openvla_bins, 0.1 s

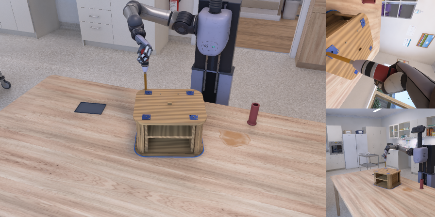R -98 -205 1296, -34 92 -20, 88 23 -42, 0, tips 13 40 101, 18 43 103, 6 41 103, -10 40 102. Base. Camera 912, 1 -83 -56

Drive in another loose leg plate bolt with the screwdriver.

128 128 128 128 128 128 0 128 128 128 128 128 128 128 128 128 128 128 128 128 128 128
